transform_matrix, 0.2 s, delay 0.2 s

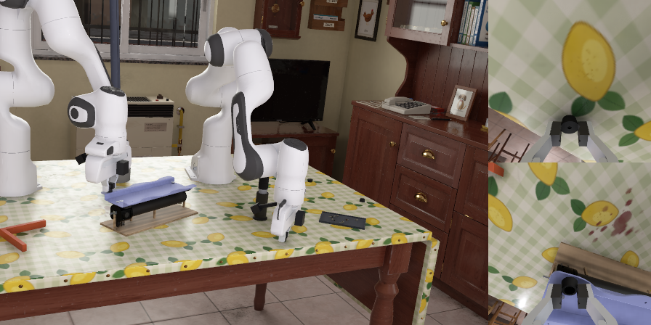R 409 -132 118, 0 0 -100, -71 70 0, 17. L 657 327 19, 0 0 -100, -71 71 0, 19. Camera 2086 -572 699, -85 44 -27, 44 89 9
right matrix: -0.700 -0.714 -0.003 0.409 -0.714 0.700 0.002 -0.132 0.000 0.003 -1.000 0.118; gripper: 0.017
left matrix: -0.708 -0.706 -0.005 0.657 -0.706 0.708 -0.002 0.327 0.004 0.002 -1.000 0.019; gripper: 0.019

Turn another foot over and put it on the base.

right matrix: -0.700 -0.714 -0.004 0.410 -0.714 0.700 0.002 -0.132 0.001 0.004 -1.000 0.117; gripper: 0.028
left matrix: -0.708 -0.707 -0.004 0.657 -0.707 0.708 -0.002 0.327 0.004 0.001 -1.000 0.019; gripper: 0.000
